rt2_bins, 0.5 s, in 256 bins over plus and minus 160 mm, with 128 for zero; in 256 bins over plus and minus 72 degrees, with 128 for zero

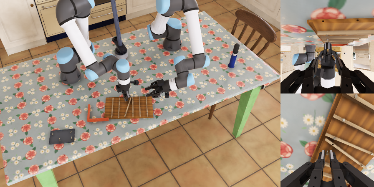R 452 -153 803, 1 0 -100, 100 0 1, 12. L 512 -17 853, -39 -84 -37, 90 -43 1, 48. Camera 1603 -565 2151, -62 28 -73, 42 91 -1

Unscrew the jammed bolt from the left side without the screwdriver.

0 128 128 128 129 128 54 219 128 128 128 128 128 128 112
